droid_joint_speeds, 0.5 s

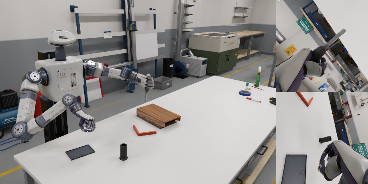R joints 31 30 -37 127 24 -90 0, 508 -129 120, 30 -28 -91, 72 69 3, 0, tips 18 40 105, 19 54 107, 7 44 66, -10 42 58, -22 41 53. L joints 60 58 -49 122 11 -81 -25, 613 364 335, 55 82 -16, -80 57 16, 0, tips 35 -64 103, 20 -39 66, 5 -37 66, -9 -31 64, -22 -30 63. Torso joints 634. Base. Camera 1545 -863 815, -63 71 -33, 74 67 3

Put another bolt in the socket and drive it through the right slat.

[0.08, 0.23, 0.00, 0.09, 0.32, 0.34, -0.56, 1.00, 0.000, 0.000, 0.000, 0.000, 0.000, 0.000, 0.000, 0.000, 0.000, 0.000, 0.000, 0.000, 0.000, 0.000, 0.000, 0.16, -0.22, 0.03, 0.05, 0.21, 0.01, -0.16, 1.00, 0.000, 0.000, 0.000, 0.000, 0.000, 0.000, 0.000, 0.000, 0.000, 0.000, 0.000, 0.000, 0.000, 0.000, 0.000, 0.000, 0.000, 0.000, 0.000]
